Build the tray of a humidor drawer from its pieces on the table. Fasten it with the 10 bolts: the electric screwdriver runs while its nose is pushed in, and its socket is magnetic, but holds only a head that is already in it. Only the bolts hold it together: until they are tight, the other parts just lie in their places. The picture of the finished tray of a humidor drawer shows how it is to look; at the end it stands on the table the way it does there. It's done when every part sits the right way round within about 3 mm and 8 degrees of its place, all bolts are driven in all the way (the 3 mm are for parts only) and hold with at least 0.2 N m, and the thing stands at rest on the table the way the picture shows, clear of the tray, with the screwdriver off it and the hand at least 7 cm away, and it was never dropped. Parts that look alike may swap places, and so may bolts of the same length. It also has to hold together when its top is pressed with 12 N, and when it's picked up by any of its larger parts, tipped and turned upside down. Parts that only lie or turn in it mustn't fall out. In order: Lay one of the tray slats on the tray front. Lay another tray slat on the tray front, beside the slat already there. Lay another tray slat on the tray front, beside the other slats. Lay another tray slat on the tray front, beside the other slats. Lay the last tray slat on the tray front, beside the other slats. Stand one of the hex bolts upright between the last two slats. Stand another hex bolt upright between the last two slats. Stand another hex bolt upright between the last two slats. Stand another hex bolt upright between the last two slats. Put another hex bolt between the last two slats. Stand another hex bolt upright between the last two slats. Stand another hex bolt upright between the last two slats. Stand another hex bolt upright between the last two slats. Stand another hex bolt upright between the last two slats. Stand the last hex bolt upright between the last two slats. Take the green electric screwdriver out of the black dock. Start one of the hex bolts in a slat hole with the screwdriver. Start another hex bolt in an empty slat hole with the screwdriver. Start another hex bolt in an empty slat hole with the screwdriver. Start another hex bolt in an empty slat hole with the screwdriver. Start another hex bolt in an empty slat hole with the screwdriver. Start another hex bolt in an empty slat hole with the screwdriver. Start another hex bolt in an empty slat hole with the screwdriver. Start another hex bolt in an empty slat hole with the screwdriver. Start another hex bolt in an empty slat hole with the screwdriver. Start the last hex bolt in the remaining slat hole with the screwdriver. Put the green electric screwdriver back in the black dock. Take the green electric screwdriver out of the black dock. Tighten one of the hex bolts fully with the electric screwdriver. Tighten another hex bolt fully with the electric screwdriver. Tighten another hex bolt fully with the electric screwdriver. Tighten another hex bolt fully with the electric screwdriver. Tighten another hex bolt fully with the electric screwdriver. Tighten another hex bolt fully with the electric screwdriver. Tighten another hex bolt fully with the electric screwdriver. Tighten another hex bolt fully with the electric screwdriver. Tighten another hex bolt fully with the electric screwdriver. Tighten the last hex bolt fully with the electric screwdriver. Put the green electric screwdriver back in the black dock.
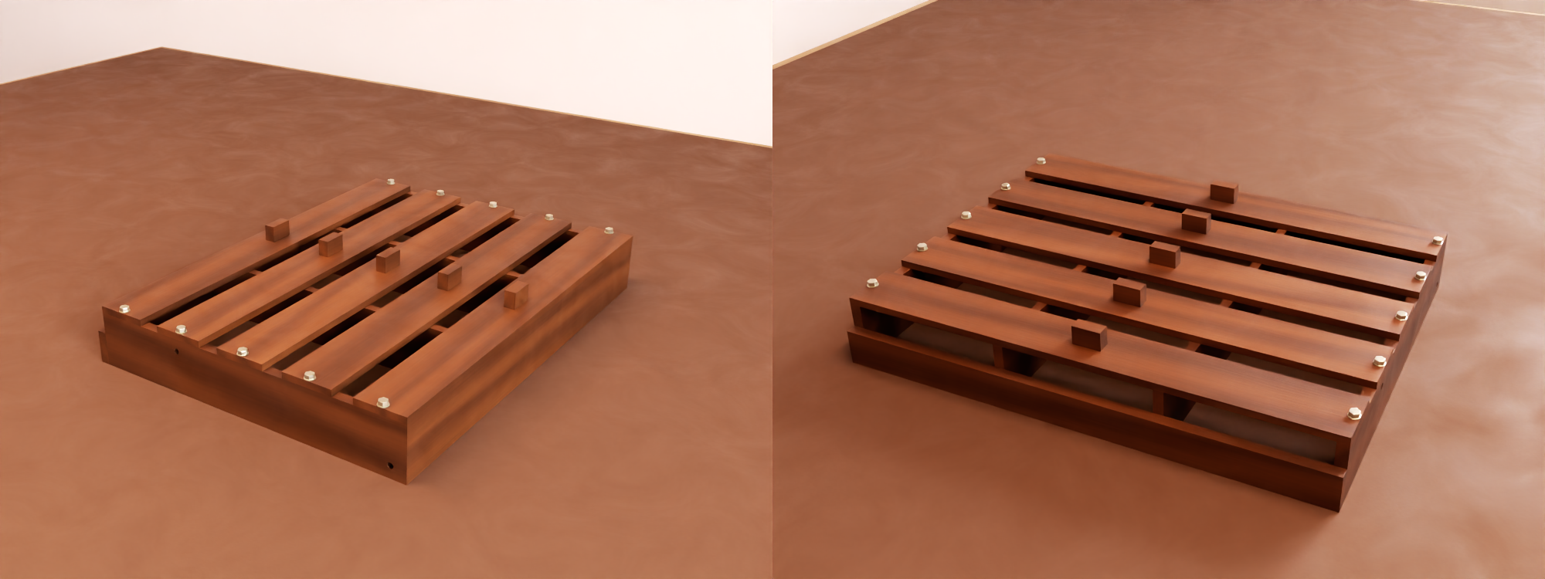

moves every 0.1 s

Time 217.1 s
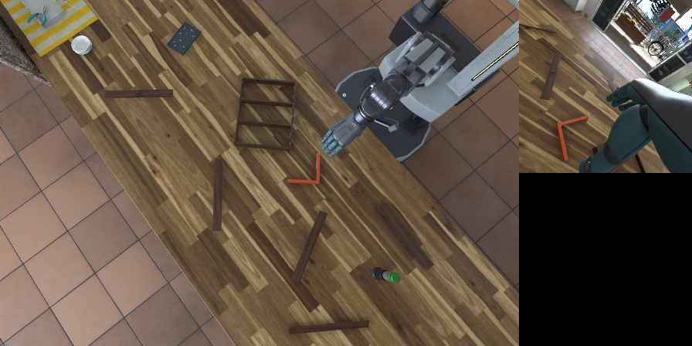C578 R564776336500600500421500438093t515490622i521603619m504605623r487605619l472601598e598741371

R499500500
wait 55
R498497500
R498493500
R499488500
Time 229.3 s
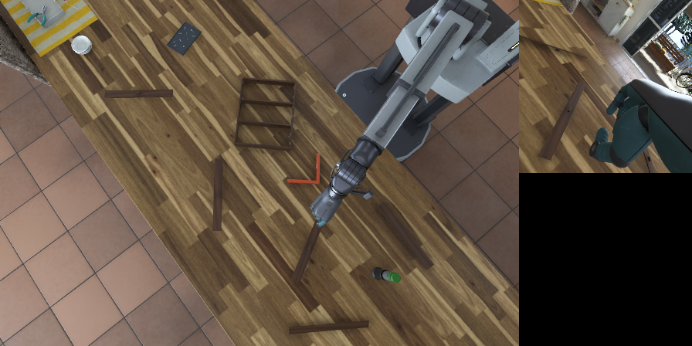C578 R551799279500600500445500416010t517527604i518568605m506536587r492531578l482532570e577750324

R492542475499496500500l500500501
R493542475499495500500
R493543475500495500500
R493542475500496500500
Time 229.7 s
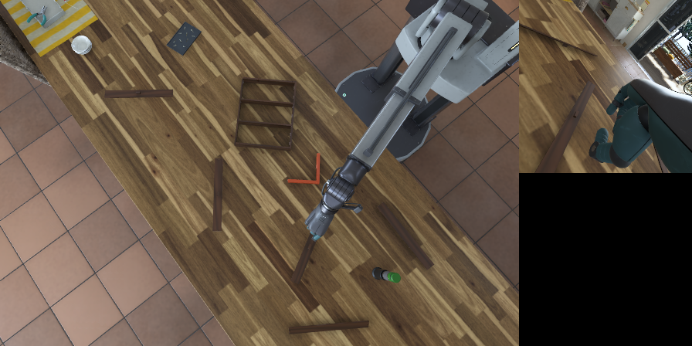C578 R548818268500600500451501413011t517527604i518568605m507536587r492531578l482532570e572766314

R493542474499496500500
R493541474499496500500
R492540474499496501500
R493538477499497501500
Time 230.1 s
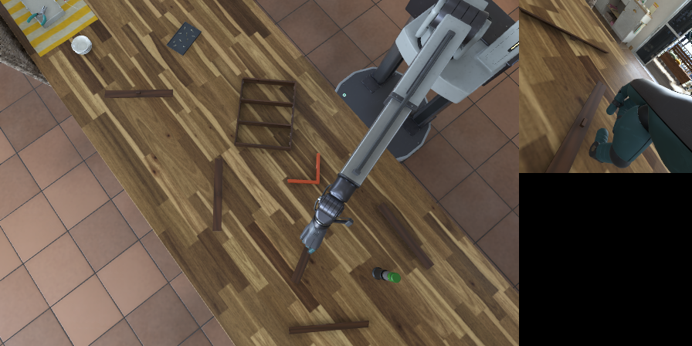C578 R545836257500600500456500410011t517527604i518568605m507536587r492531578l482532570e568782304

R494534484499498500500
R496527492500498500500
R497518498
R499511500
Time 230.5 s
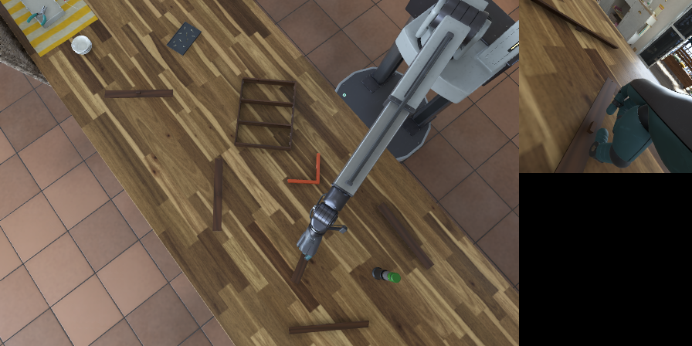C578 R544848252500600500459500409011t517527604i518568605m507536587r492531578l482532570e565792299

hold
hold
hold
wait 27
R499501501
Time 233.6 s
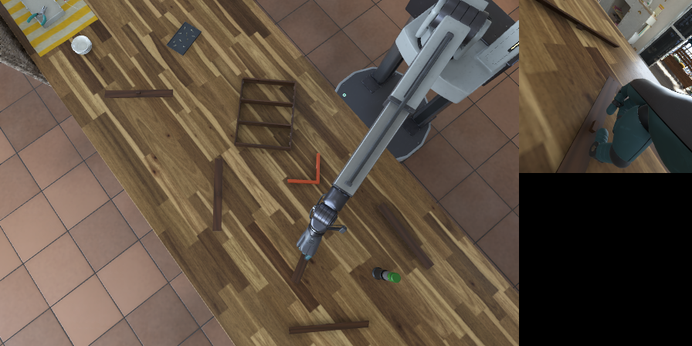C578 R544849252500600500459500409011t517527604i518568605m507536587r492531578l482532570e566793299

R499506501
R500510501
R500514501
R499514501499500500500
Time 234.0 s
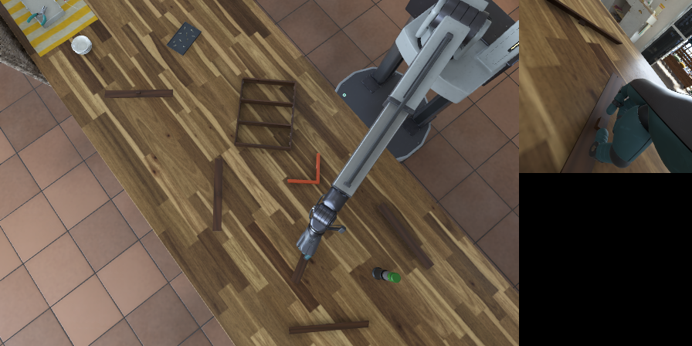C578 R544854252500600500459500409011t517527604i518568605m507536587r492531578l482532570e566797299

R499512501
R500508501
hold
hold
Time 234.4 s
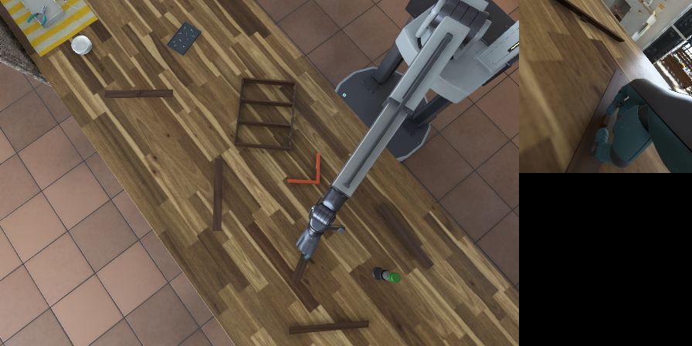C578 R544856252500600499459499409011t517527604i518568605m507536587r492531578l482532570e566800299

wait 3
R499500500
hold
R499501500
hold
R500501500
R500501501
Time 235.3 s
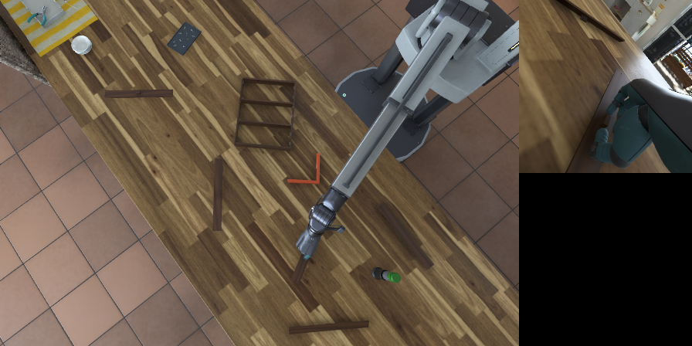C578 R544857252500600499459499409011t517527604i518568605m507536587r492531578l482532570e566801299

Rt500502500i500498500
R499501501t500505500i500496500
hold
Ri501496500
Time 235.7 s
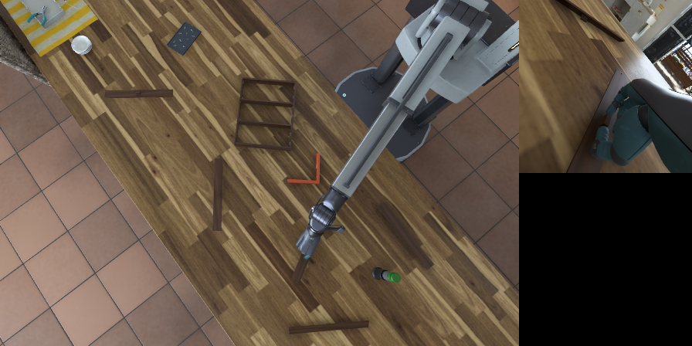C578 R544857252500600499459499409005t517531604i518565605m507536587r492531578l482532570e566801299

Rt500502500i501496500
Ri501496500
Rt500502500i499500500
Rt500499499i500499499
Rt500501498i500497498m500499498r500499497l501500498
Rt501503498i501495498m500498496r500499496l501499496
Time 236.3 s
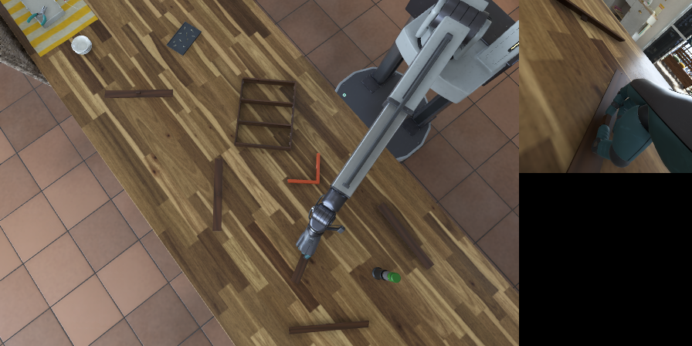C578 R544857252500600499459499409003t517532603i518563604m507536586r492531578l482532570e566801299

Rm500498496r500499496l502499496
Ri501495499m500498496r500499496l502499496
R500501500t500504499m500498496r500499496l502500496
Rm500499496r500499496l501499496
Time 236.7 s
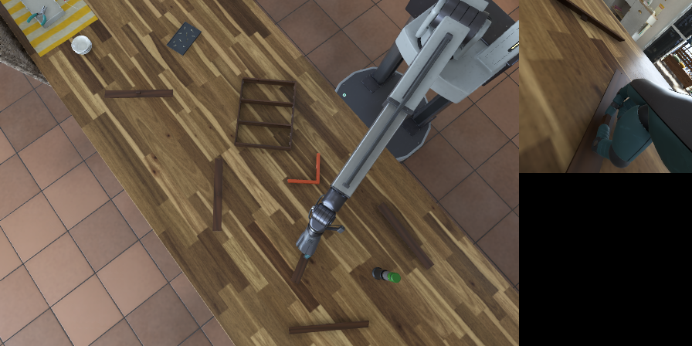C578 R544857252500600499459499409000t518533604i519562604m507534581r492530573l484531564e566801299

Rm500499496r500499496l501499496
R499501500m500499496r500499496l500499497
Rm500499496r500499496l500500498
Rm500499496r500499496l500500498
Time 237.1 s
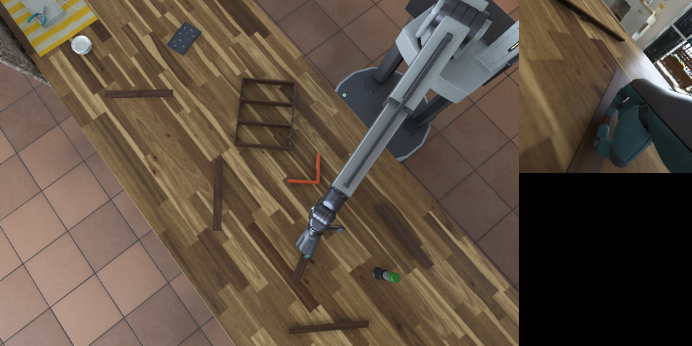C578 R544857252500600499459499409000t518533604i519562604m507533576r492528569l484530560e566801299

Rm500499496r500499496l500501498
Rm500500496r500500496
Rl500501499
Rm500501498
R500500500r500501498
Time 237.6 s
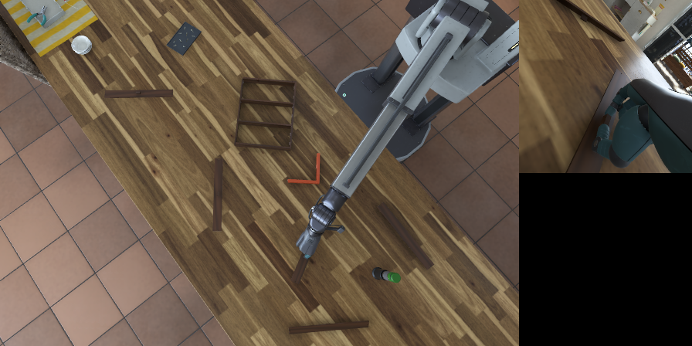C578 R544857252500600499459499409000t518533604i519562604m507532571r492528565l483531557e566801299

R500495500m500500499r500501498
R500490500
R499488501
R499489501
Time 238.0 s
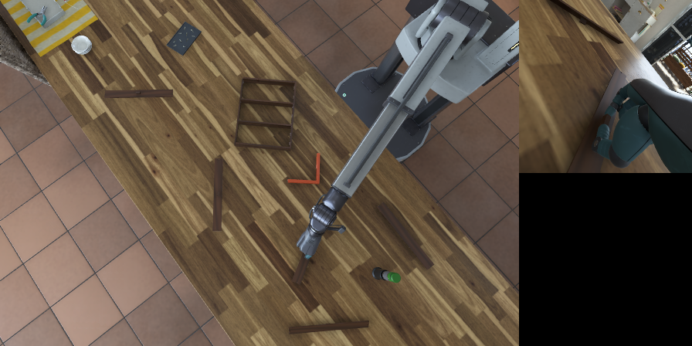C578 R544854252500600499459499409000t518533604i519562605m507532570r492529564l483531556e566798299

hold
R499497500
hold
hold
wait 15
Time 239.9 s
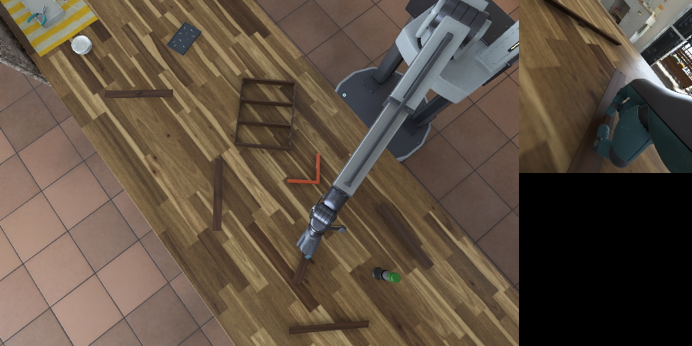C578 R544852252500600499459499409000t518533604i519562605m507532570r492529564l483531556e566797299

R499498504
R498496510
R497494518
R496492526
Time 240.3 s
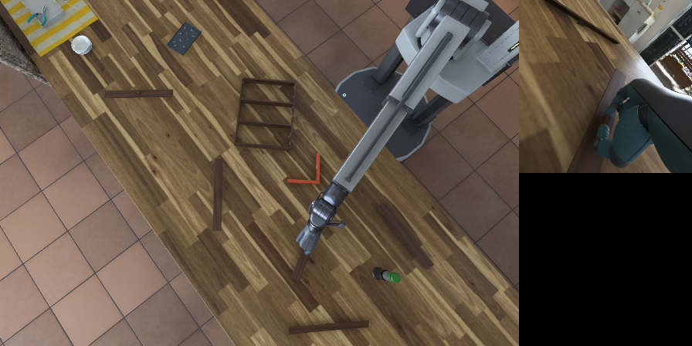C578 R543851257500600499459499409000t518533604i519562605m507532570r492529564l483531556e566796303

R495489535
R495488543500499499500
R494488548501498499500
R493488547501497500500
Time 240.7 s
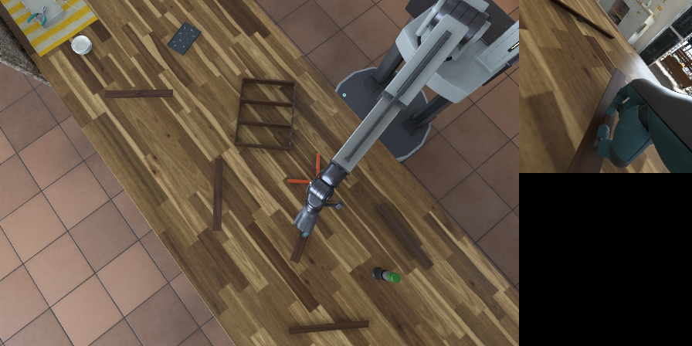C578 R541846275500600499460499408000t518533604i519562605m507532570r492529564l483531556e564791319

R492488548500497500500
R493489549500497499500
R493490549501497499500
R492492550501496500500
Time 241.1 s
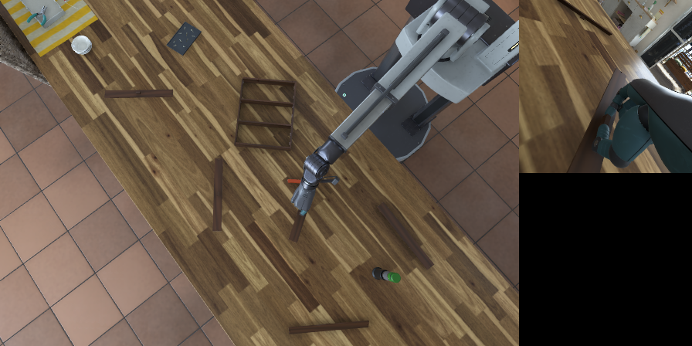C578 R538841296500600499465499406000t518533604i519562605m507532570r492529564l483531556e562787339

R491492549501496500500
R491492548501496499500
R492493548501496499500
R493494549501495499500
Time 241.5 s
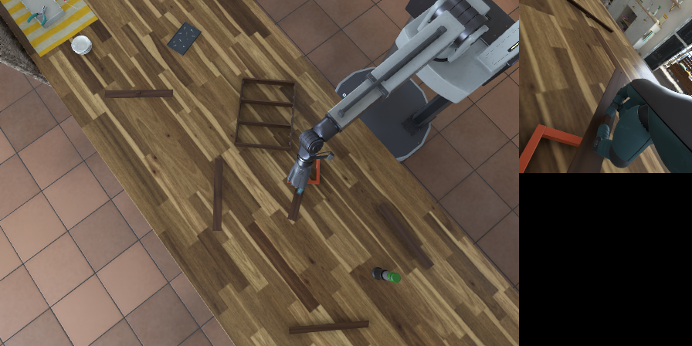C578 R535838317500600500471500404000t518533604i519562605m507532570r492529564l483531556e559783357

R494494549501495500500
R493495549501496500500
R493498549501496499500
R493500550501496499500
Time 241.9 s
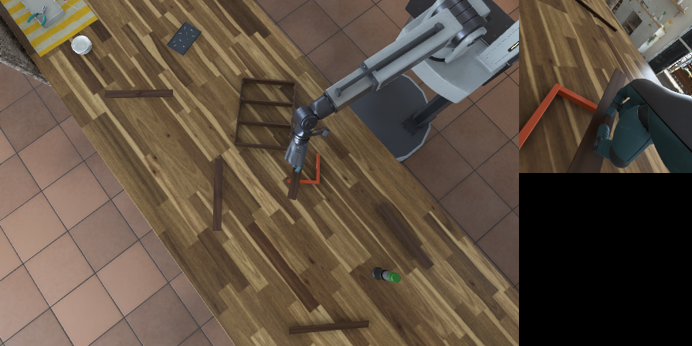C578 R533837338500600500477500403000t518533604i519562605m507532570r492529564l483531556e557781376

R493501551501496500500
R493501551500496500500
R493501550501496499500
R492501549501497499500
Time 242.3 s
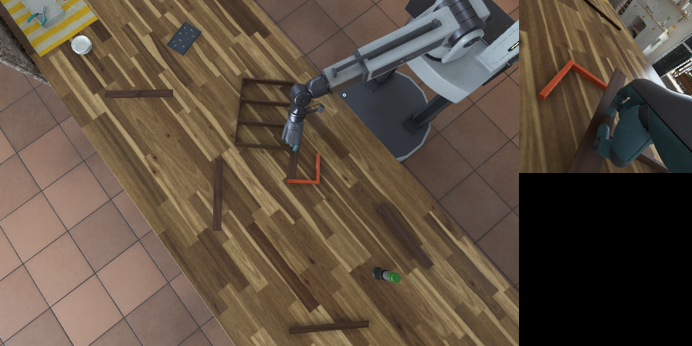C578 R530837360500600500483500402000t518533604i519562605m507532570r492529564l483531556e554781394

R491502549501497500500
R492503549501497500500
R492504549
R493504549501499499500
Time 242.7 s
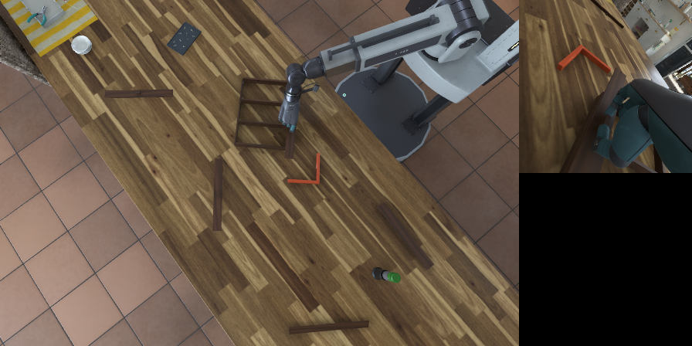C578 R527838380500600500486500401000t518533604i519562605m507532570r492529564l483531556e551782412

R494507542501499499500
R495512532
R496515519
R497514507
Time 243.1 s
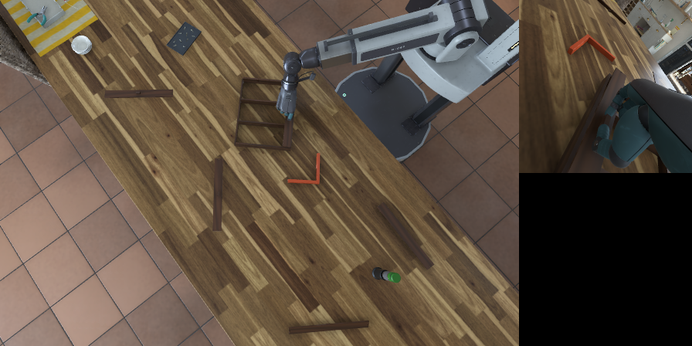C578 R526843392501600500487500401000t518533604i519562605m507532570r492529564l483531556e549786423

R498510500
hold
hold
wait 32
Rt501504497
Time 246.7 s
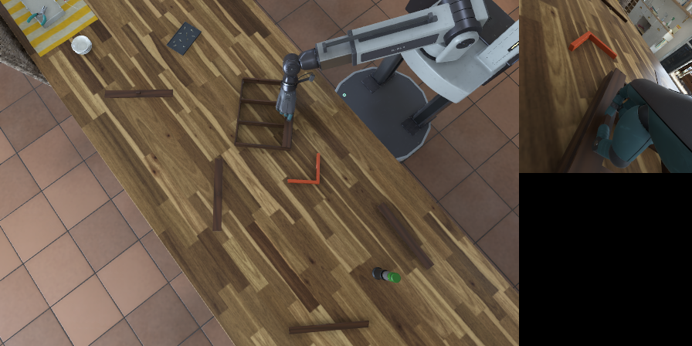C578 R525844392501600501486501401000t518533604i519562605m507532570r492529564l483531556e549788423

hold
hold
hold
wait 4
R500501500
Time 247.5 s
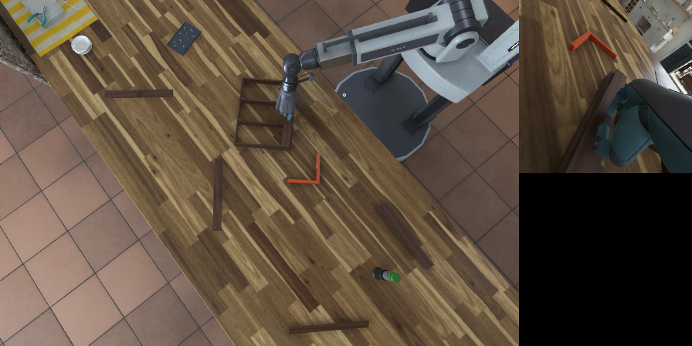C578 R525844392501600501486501401000t518533604i519562605m507532570r492529564l483531556e549788423

R500504499
R501506499501499499500
R500506499
R499504500
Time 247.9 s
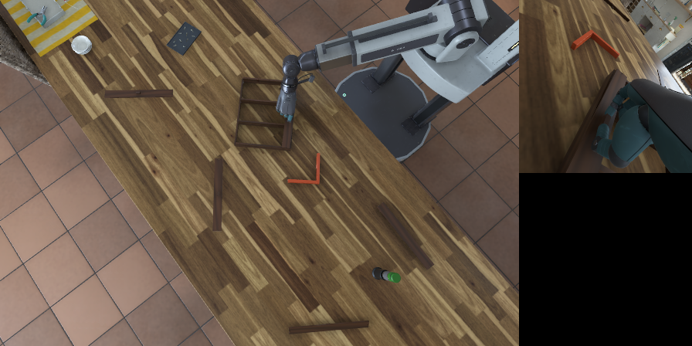C578 R526846392501600502487502401000t518533604i519562605m507532570r492529564l483531556e548789423

R499502500
R500502500
hold
hold
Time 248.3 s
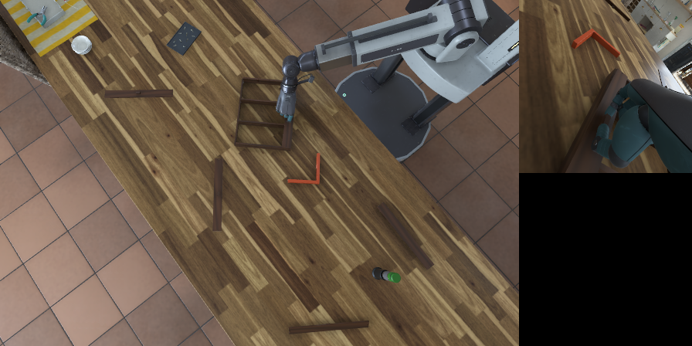C578 R526847392501600502487502401000t518533604i519562605m507532570r492529564l483531556e548790423

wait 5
Rt499503498
hold
hold
hold
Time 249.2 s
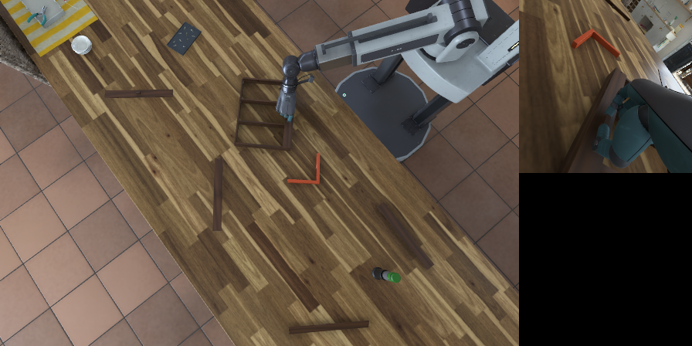C578 R526847392501600502487502401000t518533604i519562605m507532570r492529564l483531556e548790423

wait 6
R499499499
R499496499
R499493500
R499490501
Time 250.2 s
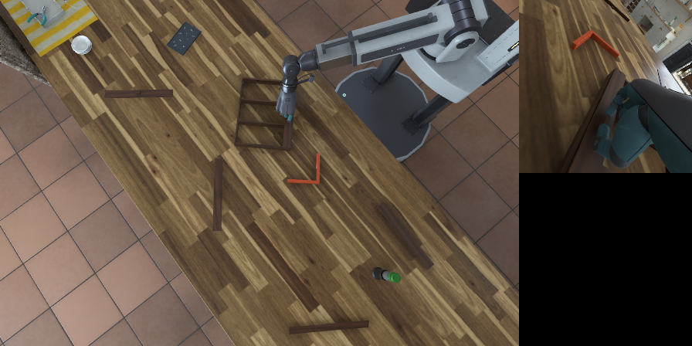C578 R526846392501600502487502401000t518533604i519562605m507532570r492529564l483531556e548788423

R499489501
R499496500
R500504500t501503498
hold
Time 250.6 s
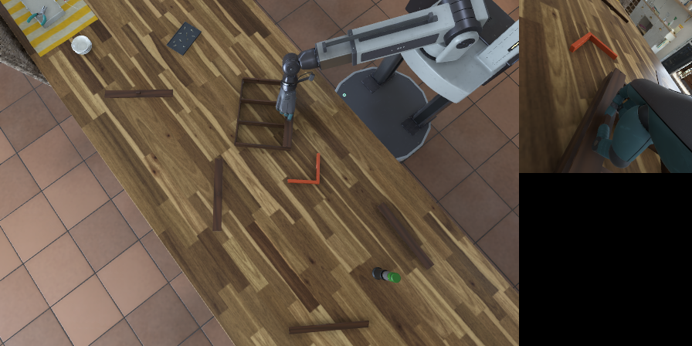C578 R526844392501600502487502401000t518533604i519562605m507532570r492529564l483531556e548787423

R499502500
hold
hold
hold
hold
hold
Rt500503498
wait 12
Rt499503498
